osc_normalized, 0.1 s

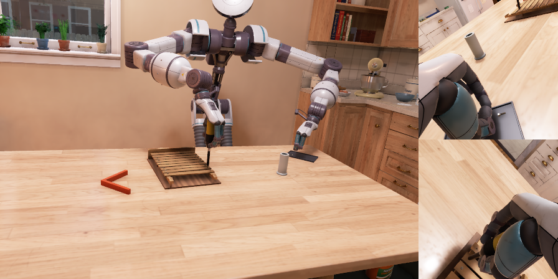R 835 -305 148, -10 -9 -99, 94 33 -12, 21, tips 22 39 152, 33 79 154, 9 81 154. L 656 221 32, 1 -23 -97, -77 63 -15, 0, tips 24 -50 133, 28 -65 135, 9 -54 87. Base. Camera 2050 -702 539, -91 30 -29, 29 96 8

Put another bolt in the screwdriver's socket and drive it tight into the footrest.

[0.007, 0.002, 0.000, 0.000, 0.000, 0.000, 0.90, 0.000, 0.000, 0.000, 0.000, 0.000, 0.000, 0.000, 0.000, 0.000, 0.000, 0.000, 0.000, 0.000, 0.000, 0.000, 1.00, 0.000, 0.000, 0.000, 0.000, 0.000, 0.000, 0.000, 0.000, 0.000, 0.000, 0.000, 0.000]
